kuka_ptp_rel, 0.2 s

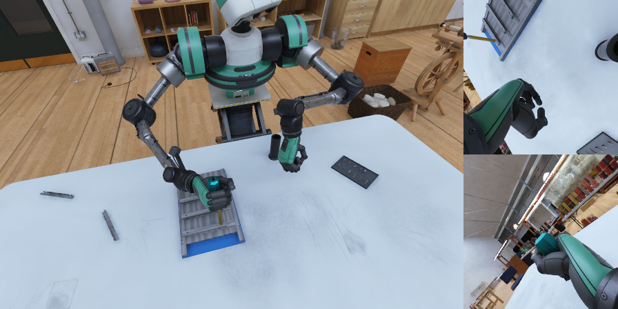R joints 44 54 -48 89 13 24 131, 615 -152 215, 17 98 6, 96 -18 19, 0, tips 36 64 103, 20 36 71, 6 34 71, -9 29 68, -20 28 67. L joints 75 30 -70 104 51 -97 -22, 505 96 115, 24 64 -73, -26 76 59, 0, tips 17 -37 106, 19 -57 108, 6 -44 74, -9 -40 66, -21 -39 60. Torso joints 212. Base. Camera 956 -221 694, -70 12 -71, 21 98 -5

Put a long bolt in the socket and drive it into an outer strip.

R: PTP_REL {A1 0.19, A2 -0.22, A3 -0.13, A4 -0.17, A5 -0.07, A6 -0.08, A7 0.00}
